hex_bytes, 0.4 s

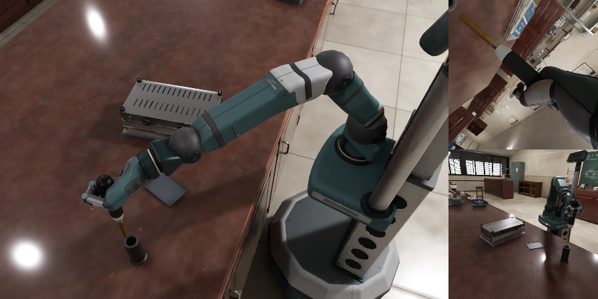R -302 636 414, -98 12 18, -17 9 -98, 0, tips 35 62 104, 20 35 71, 5 35 71. Base. Camera 944, -1 78 63, 100 1 0

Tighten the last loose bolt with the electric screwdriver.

800800800800800800FFF8008008008077F97F2800800800800800800
